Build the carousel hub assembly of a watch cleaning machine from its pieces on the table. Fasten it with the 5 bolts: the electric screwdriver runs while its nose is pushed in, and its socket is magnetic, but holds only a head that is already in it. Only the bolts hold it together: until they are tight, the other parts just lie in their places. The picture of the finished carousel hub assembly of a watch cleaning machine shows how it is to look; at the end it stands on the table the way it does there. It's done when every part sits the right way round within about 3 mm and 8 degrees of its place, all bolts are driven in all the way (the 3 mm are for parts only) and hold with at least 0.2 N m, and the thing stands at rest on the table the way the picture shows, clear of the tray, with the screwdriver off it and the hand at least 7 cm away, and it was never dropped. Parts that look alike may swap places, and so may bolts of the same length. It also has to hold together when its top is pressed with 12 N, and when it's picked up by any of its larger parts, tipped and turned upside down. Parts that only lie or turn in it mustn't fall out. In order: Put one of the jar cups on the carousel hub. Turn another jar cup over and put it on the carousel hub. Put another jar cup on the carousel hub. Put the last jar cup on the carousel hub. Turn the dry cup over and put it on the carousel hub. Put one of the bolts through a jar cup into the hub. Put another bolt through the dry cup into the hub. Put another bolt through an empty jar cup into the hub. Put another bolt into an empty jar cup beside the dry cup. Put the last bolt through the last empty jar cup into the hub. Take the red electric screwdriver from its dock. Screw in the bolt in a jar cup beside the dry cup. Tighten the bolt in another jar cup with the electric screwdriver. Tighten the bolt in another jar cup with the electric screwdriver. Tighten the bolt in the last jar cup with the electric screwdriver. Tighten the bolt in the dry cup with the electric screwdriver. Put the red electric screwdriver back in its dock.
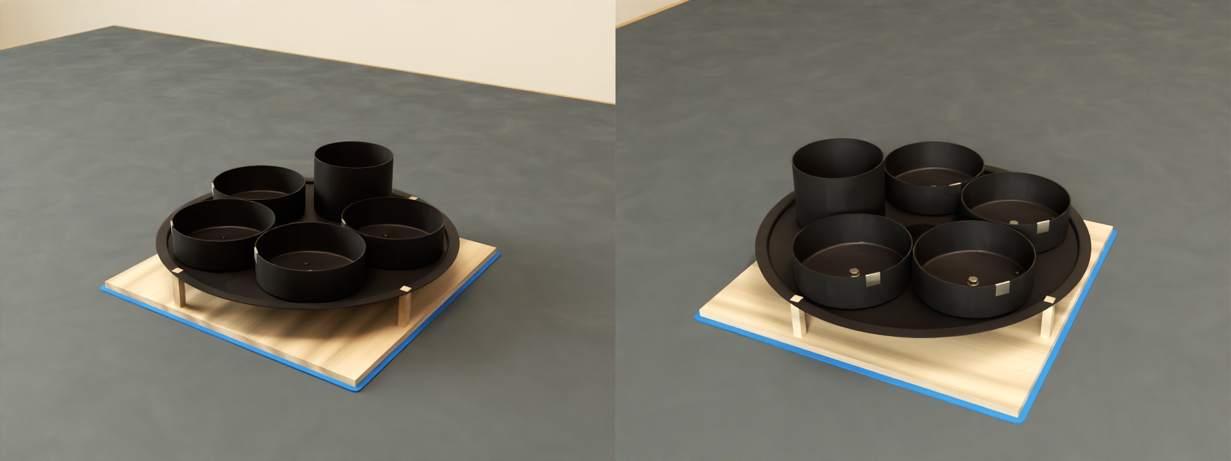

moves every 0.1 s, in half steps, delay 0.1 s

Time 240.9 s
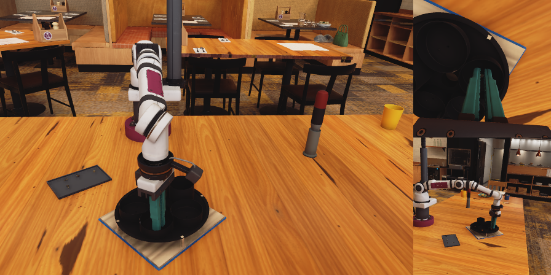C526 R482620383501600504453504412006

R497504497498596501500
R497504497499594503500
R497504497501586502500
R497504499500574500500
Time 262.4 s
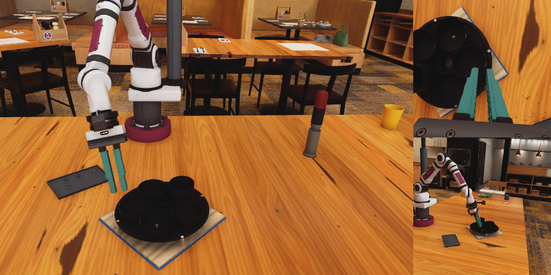C526 R457609400524590464403518482013

R468500523485494496500
R469502525485494496500
R469504525485492496500
R466504526483492497500
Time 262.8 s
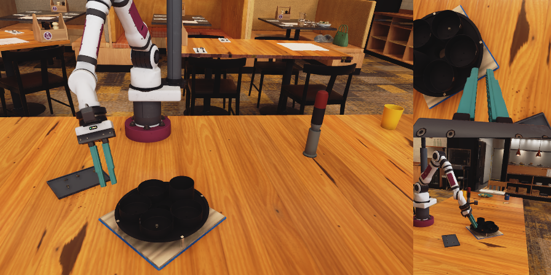C526 R450609405528585455405519476013

R462504528481492495500
R457504532478492494500
R451506537474492496500
R442510543470490496500
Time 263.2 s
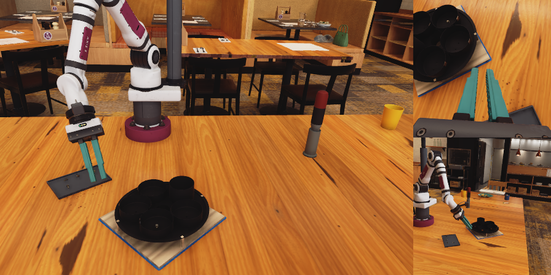C526 R441610411534577446407519468013

R436512548465490496500
R430514555463490495500
R426518559460490494500
R424520560458490494500
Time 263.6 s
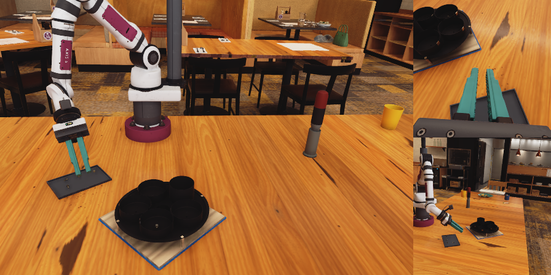C526 R428612422542560431410514458013

R425520557459492496500
R437518550464494498500
R452520541471494498500
R475528522484496498500
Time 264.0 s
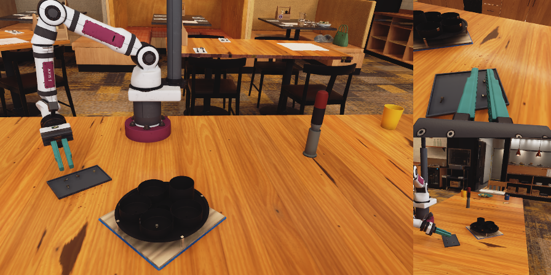C526 R412616433548535419413503450013

R492532506494498501500
R500522500
hold
R502502499
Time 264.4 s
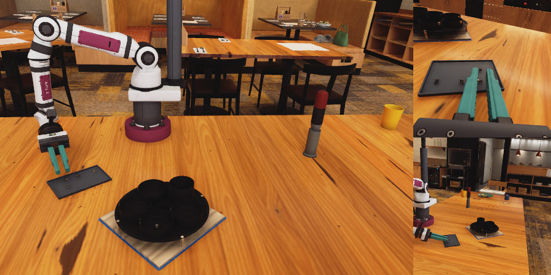C526 R409621436549528418414500449013

hold
hold
hold
hold
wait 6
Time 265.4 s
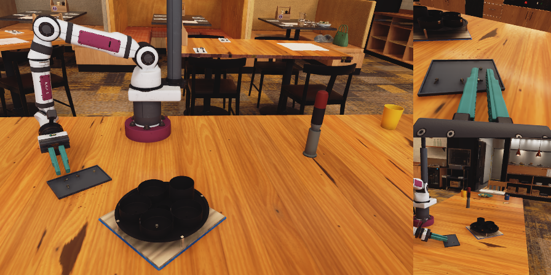C526 R409621436549528418414500448013

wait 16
R503502497
R509506490500498500500
R512510482500496500500
R514514476502496499500
R515514474
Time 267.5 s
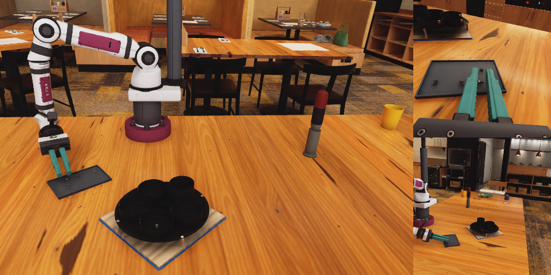C526 R411622434551528419415500447013

R514512476
R512510482
R510508487
R507508490
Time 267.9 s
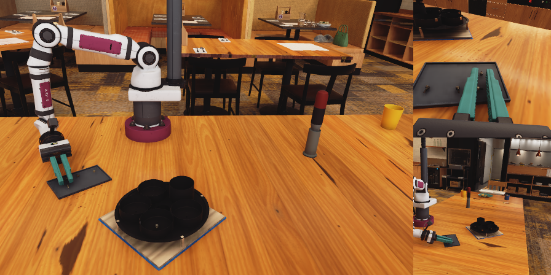C526 R414625429552529419416501446013

R502506495
R501504497
hold
hold
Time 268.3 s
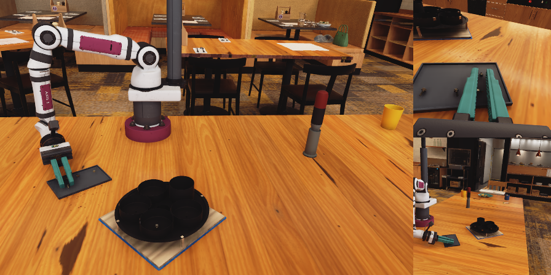C526 R414626427551529419416500446013

hold
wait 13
R501504502500500500487
hold
hold
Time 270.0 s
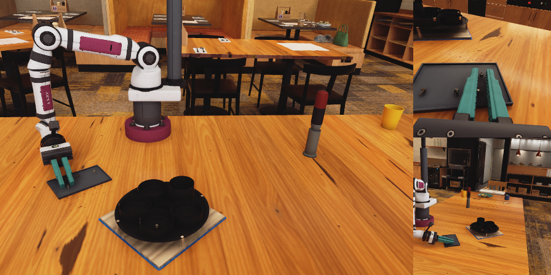C526 R415626427551527419415500447010

R500504500
R500504500503498501500
hold
hold
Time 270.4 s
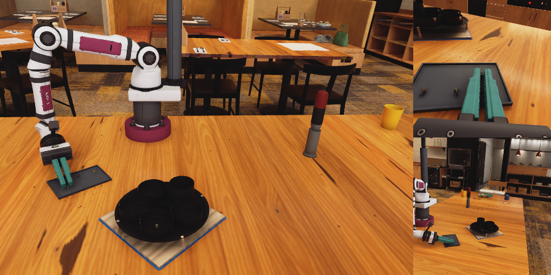C526 R414626427552528419416500446006

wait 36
R500498500
R503484501502500504500
R504470500499498507500
R506472499493494518500
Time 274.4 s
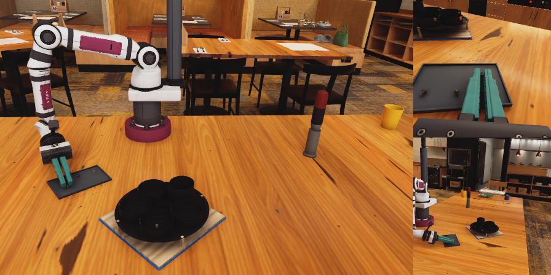C526 R415624427551529419416500446006

R512480497488488532500
R519484494483482547500
R525486493480478555500
R532486493480474559500
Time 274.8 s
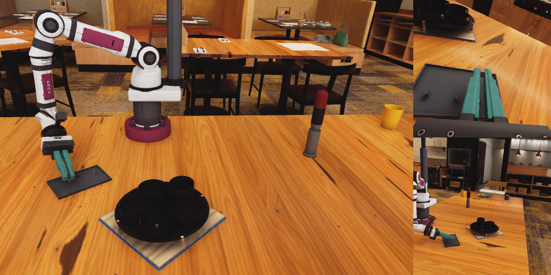C526 R417620427551534421423477441006

R534486492480472559500
R534488492480470559500
R534488492480470559500
R534488494482468558500
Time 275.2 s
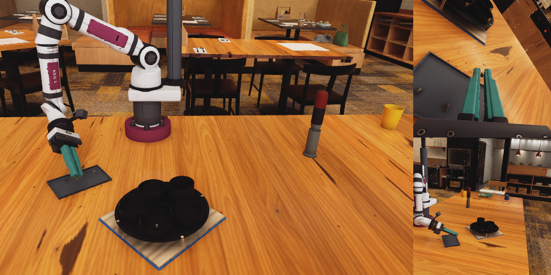C526 R424617425549545425455440434006

R533488494483466556500
R532490493483464556500
R533490490483462556500
R534490492482460554500
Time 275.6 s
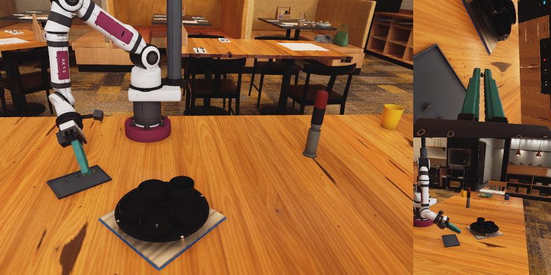C526 R431614424546555430501421438006

R532490493483460551500
R532490493485458550500
R532490493486456552500
R532490493485454550500
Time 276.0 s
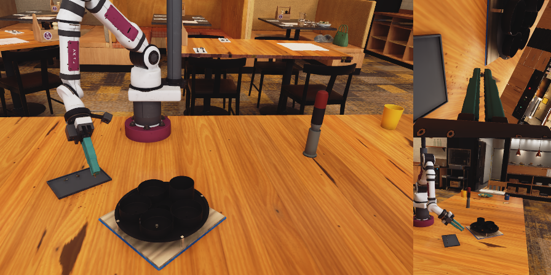C526 R438612422542564436548424456006

R534490492486454548500
R534490492488452547500
R532490493488452547500
R532492493490450546500
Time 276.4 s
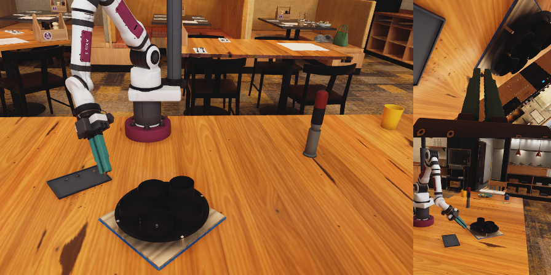C526 R445610421538573443583446486006

R533492494489448544500
R534492494490448542500
R534494494492446541500
R535494491492446541500
